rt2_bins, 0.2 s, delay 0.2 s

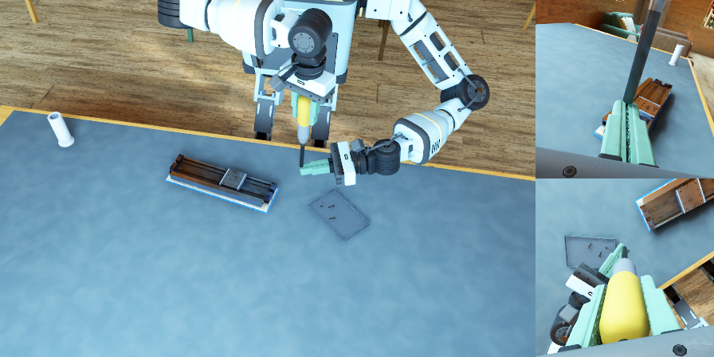R 465 89 322, 0 0 -100, -44 -90 0, 34. L 462 98 137, 25 -96 -14, -97 -25 1, 1. Base. Camera 1236 161 1013, -63 -13 -76, -19 98 -1

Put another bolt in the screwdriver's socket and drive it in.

0 128 128 128 128 128 128 254 128 128 127 128 128 128 227 128 128 128
